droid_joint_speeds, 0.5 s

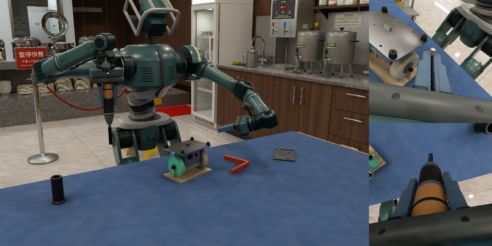R joints 94 66 -71 104 -83 111 44, 418 -343 337, 0 0 -100, -8 -100 0, 37. L joints 63 29 -72 52 -42 109 -104, 441 132 173, -68 -68 -27, -72 69 7, 3. Torso joints 403. Base. Camera 1632 -723 590, -84 48 -26, 50 87 -1

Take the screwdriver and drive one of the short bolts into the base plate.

[0.50, -0.49, -0.49, 0.03, 0.32, -0.22, 0.65, 0.72, -0.01, -0.09, -0.08, -0.09, 0.15, 0.00, -0.16, 0.97, -0.005, 0.000, 0.000, 0.000]
